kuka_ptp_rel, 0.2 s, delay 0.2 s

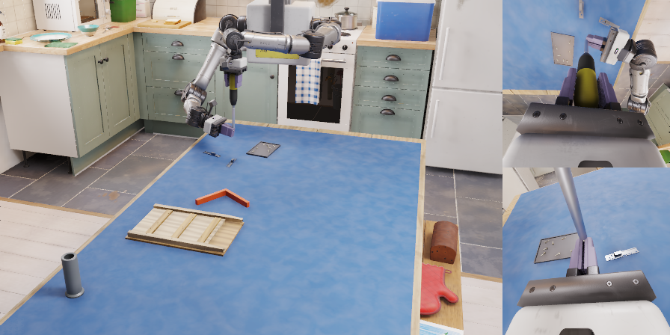R joints 27 24 -29 82 -76 55 -74, 576 -104 101, 26 94 -21, 97 -26 0, 1. L joints 91 -2 -82 62 88 -98 51, 579 -90 305, -1 -1 -100, -23 -97 1, 32. Torso joints 488. Base. Camera 2604 424 877, -89 -19 -41, -21 98 0

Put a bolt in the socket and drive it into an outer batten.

R: GRIP(16.2)
L: GRIP(0.0)
